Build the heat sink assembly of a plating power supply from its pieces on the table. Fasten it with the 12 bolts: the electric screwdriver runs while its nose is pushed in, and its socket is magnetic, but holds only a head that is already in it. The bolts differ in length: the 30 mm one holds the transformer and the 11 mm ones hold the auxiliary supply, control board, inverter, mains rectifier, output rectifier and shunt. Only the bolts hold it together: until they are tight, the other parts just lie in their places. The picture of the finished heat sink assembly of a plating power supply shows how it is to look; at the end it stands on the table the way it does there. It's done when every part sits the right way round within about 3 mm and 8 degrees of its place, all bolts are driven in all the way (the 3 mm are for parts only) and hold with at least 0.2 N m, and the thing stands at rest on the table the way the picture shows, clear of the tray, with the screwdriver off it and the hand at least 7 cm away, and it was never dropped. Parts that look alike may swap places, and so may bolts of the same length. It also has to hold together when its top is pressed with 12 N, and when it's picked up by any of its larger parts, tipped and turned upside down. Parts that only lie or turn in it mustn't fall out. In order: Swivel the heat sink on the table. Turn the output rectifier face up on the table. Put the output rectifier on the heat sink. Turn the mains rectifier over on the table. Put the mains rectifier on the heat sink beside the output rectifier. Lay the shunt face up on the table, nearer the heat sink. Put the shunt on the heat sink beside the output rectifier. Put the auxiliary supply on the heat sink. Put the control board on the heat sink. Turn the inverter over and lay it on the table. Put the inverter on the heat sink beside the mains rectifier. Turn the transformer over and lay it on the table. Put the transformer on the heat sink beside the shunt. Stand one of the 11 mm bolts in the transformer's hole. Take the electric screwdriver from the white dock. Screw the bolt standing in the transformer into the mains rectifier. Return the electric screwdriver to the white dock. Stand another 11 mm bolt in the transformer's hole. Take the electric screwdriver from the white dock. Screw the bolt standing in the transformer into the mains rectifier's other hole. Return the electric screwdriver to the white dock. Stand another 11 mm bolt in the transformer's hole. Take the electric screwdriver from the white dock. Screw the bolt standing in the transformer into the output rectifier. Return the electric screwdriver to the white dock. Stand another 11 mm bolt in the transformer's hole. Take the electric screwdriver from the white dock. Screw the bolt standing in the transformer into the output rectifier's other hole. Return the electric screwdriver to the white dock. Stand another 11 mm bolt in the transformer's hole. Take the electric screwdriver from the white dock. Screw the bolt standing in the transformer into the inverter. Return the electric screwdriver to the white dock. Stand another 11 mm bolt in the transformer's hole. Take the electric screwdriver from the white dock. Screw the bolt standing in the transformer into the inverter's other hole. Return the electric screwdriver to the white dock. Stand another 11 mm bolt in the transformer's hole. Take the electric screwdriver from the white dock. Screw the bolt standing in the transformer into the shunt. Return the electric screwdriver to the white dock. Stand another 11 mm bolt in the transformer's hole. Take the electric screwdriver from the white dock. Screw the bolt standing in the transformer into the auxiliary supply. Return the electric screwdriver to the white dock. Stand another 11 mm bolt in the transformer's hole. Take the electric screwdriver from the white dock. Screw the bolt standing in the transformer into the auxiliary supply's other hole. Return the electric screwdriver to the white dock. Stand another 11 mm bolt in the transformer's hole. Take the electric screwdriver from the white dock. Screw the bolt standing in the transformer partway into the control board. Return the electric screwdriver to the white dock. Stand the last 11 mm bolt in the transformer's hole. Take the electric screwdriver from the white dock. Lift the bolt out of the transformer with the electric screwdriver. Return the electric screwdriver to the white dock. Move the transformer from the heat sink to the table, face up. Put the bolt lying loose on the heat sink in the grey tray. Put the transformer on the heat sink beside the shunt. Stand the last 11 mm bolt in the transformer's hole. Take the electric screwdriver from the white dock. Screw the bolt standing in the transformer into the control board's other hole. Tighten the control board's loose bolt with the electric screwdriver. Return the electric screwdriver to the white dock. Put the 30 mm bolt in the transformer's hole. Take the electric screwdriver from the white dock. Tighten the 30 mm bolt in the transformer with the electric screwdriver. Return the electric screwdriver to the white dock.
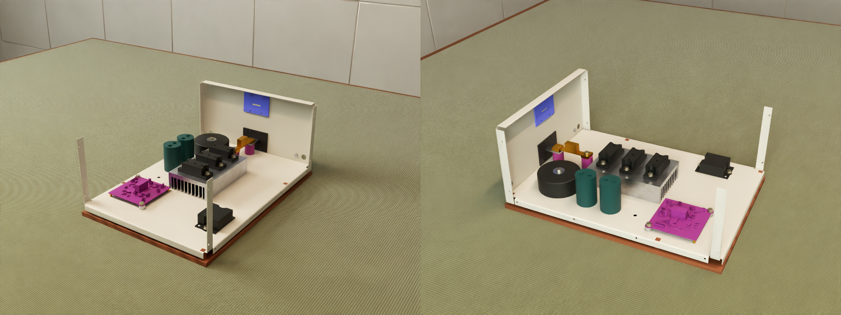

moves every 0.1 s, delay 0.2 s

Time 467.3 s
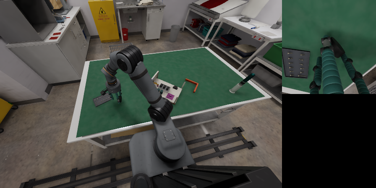C553 R452667365495600500600505495064e492555338

R508498500500499520500
R509498500500500520500
R508498500500500520500
R506498500500500520500
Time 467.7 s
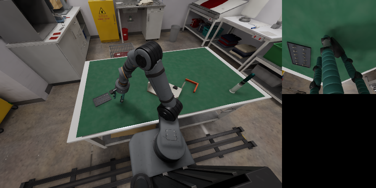C553 R457665365467594501594533496064e511552338

R505497499500499521500e538522495
R505497499500499521500
R504497500500500525500
R503495500501500530500
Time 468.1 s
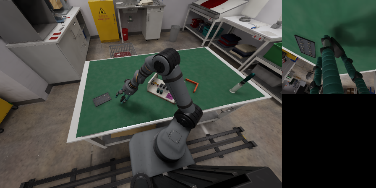C553 R460663365441581502581559496064e529557337

R502496501502500533500
R497499502502500534500
R493504503501500531500
R492509503501500524500
